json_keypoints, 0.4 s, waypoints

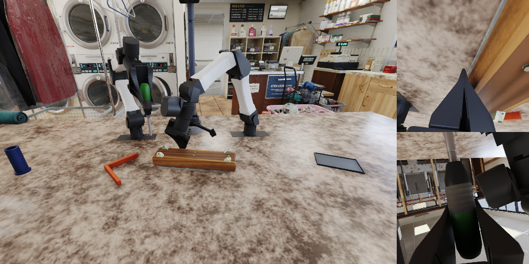R 275 -172 1010, 77 46 -44, -52 85 -1, 33. L 267 -48 794, -9 -35 -93, 99 -17 -3, 0. Camera 922 -11 1167, -91 4 -41, 5 100 -1
{"right": {"points": [183.2, -227.4, 1063.7, 289.0, -194.3, 1010.5, 261.7, -149.3, 1010.3]}, "left": {"points": [277.5, -6.1, 905.6, 277.0, -49.6, 793.3, 257.3, -46.3, 793.9]}}

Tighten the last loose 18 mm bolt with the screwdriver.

{"right": {"points": [183.3, -227.3, 1063.7, 286.4, -190.0, 1010.4, 264.3, -153.6, 1010.2]}, "left": {"points": [289.9, -11.4, 906.3, 291.4, -55.2, 794.2, 271.5, -53.5, 795.0]}}
